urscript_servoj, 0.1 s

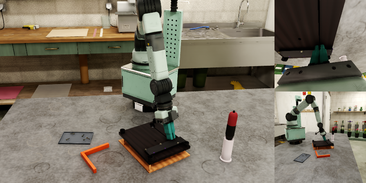R joints -38 50 11 119 -26 -5 -11, 294 340 72, 8 32 -94, -98 17 -2, 6. Camera 1141 840 712, -71 -58 -40, -63 78 0
servoj([-0.6652, 0.8694, 0.1888, 2.0696, -0.4477, -0.0905, -0.1843])
rq_move(239)

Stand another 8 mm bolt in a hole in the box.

rq_move(201)
